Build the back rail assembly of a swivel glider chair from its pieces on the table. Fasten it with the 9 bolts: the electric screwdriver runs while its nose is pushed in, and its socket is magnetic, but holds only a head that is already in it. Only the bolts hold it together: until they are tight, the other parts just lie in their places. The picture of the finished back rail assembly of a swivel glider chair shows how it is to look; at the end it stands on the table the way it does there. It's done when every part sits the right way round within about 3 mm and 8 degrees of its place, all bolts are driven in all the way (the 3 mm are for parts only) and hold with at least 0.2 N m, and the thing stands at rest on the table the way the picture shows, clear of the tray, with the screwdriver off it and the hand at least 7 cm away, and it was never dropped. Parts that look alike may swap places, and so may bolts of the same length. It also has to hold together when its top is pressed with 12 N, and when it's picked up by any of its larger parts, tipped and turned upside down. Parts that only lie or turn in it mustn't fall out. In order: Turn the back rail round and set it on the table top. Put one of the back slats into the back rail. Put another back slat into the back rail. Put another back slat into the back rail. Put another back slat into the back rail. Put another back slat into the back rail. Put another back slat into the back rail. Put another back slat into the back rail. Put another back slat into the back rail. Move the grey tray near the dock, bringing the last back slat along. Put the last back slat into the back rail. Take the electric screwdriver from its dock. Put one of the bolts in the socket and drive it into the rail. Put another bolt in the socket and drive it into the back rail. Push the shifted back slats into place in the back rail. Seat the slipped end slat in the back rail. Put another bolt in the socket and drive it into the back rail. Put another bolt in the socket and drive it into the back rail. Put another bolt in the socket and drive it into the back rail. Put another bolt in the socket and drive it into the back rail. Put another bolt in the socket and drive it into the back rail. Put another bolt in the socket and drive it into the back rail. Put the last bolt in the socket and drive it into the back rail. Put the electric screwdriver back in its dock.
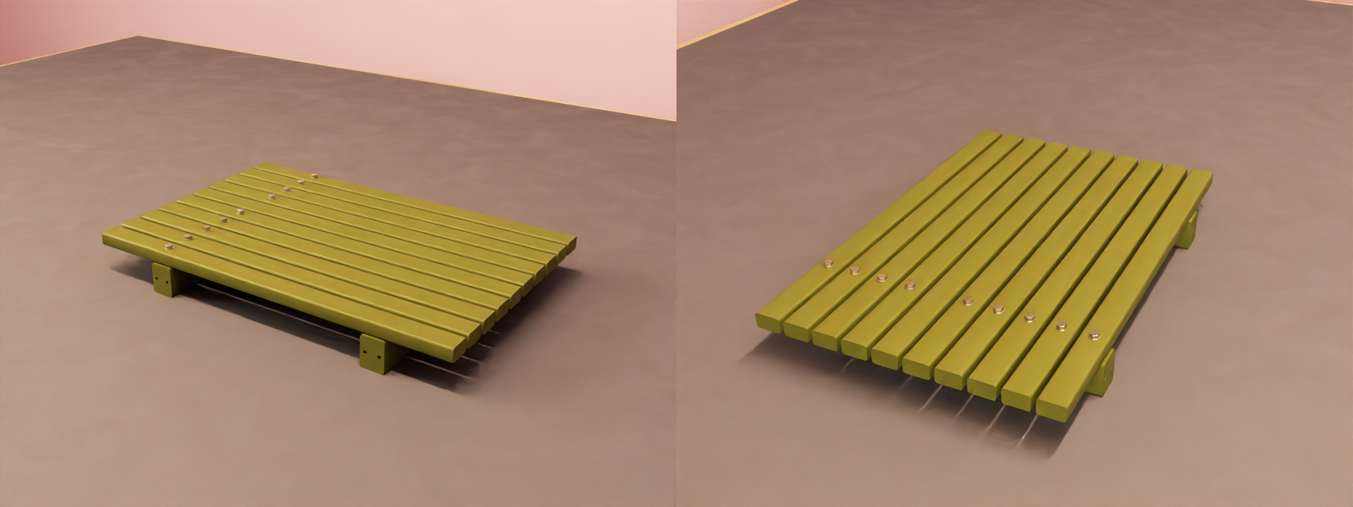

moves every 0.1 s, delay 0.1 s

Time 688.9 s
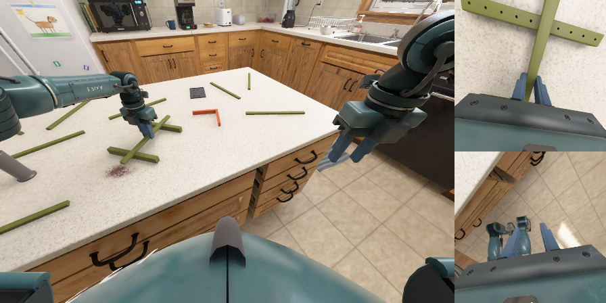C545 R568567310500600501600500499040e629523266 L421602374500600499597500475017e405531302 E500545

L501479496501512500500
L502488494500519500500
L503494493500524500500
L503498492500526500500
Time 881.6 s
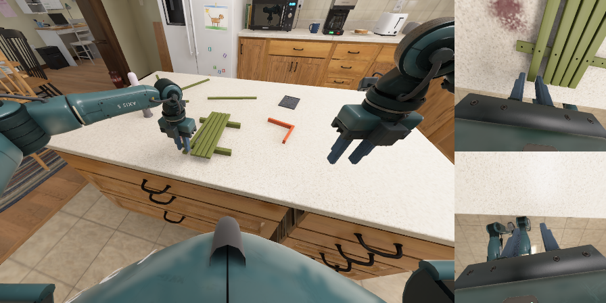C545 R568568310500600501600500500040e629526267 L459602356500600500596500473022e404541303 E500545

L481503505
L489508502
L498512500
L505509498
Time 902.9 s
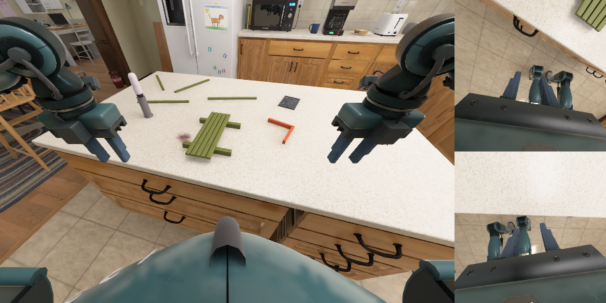C545 R568567310500600501600500500040e629526267 L436568311501600501600499500043e375531270 E500545

L500500500499500500497
hold
hold
L500500500500500500507
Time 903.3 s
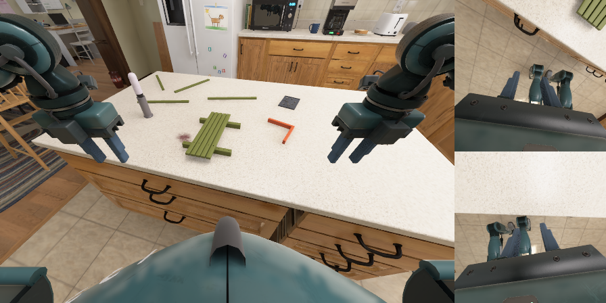C545 R568567310500600501600500500040e629526267 L436568311501600500600499500043e375531270 E500545

hold
hold
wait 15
B499498505
B496492515
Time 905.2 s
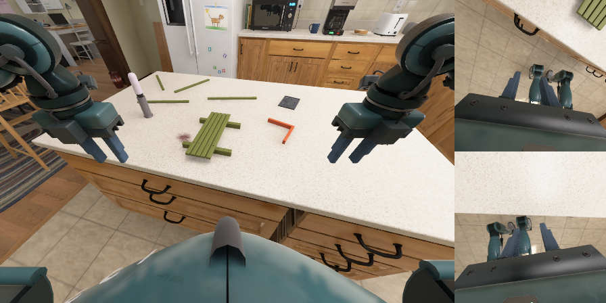C545 R568567310500600501600500500040e629526267 L436568311501600500600499500040e375531270 E500545

B492486528
B489480540
B487474550
B485469559
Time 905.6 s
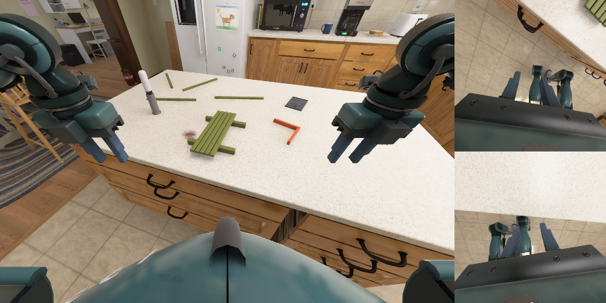C545 R568567310500600501600500500040e629526267 L436568311501600500600499500040e375531270 E500545

R501500500 B484466565
B483465569
B483464571
B483463571
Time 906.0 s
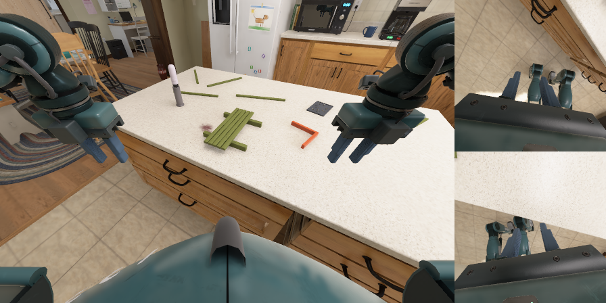C545 R568567310500600501600500500040e629526267 L436568311501600500600499500040e375531270 E500545

L500500500 B484465568
B485468562
B486472555
B488477546
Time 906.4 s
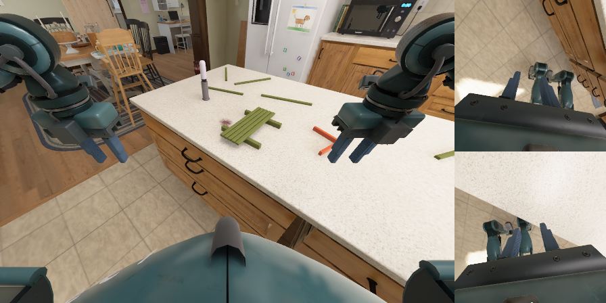C545 R568567310500600501600500500040e629526269 L436568311501600500600499500040e376531266 E500545

B491483535
B494489522
B498495510
hold
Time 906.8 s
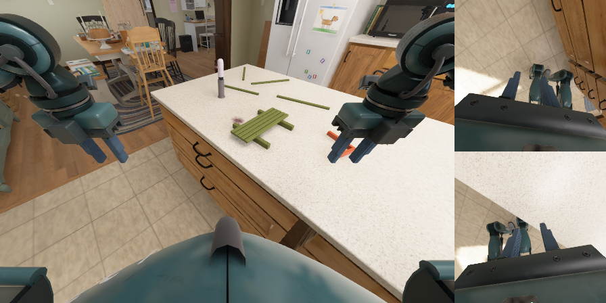C545 R568567310500600501600500500040e629526268 L436568311501600500600499500040e375531270 E500545

hold
hold
hold
hold
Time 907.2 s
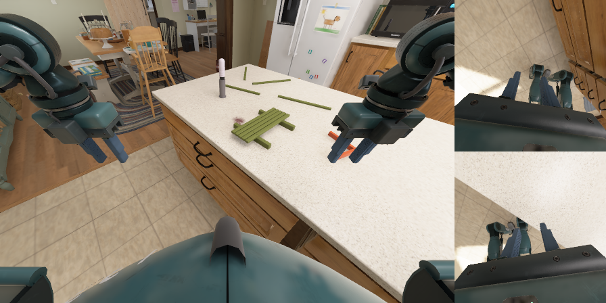C545 R568567310500600501600500500040e629526267 L436568311501600500600499500040e375531270 E500545

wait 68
R500502500 L500502500
R500508500e500508500 L500508500e500508500
R500516500e500517500 L500516500e500517500
R500522500e500524500 L500522500e500524500
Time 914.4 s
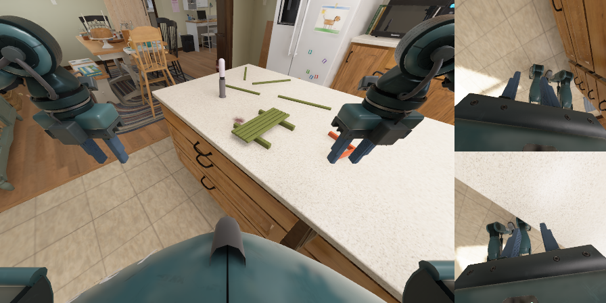C545 R568568310500600501600500500040e629527267 L436568311501600500600499500040e375532270 E500545

R500526500e500527500 L500526500e500527500
R500530500e500531500 L500530500e500531500
R500532500e500532500 L500532500e500532500
R500531500e499531499 L500531500e501531499
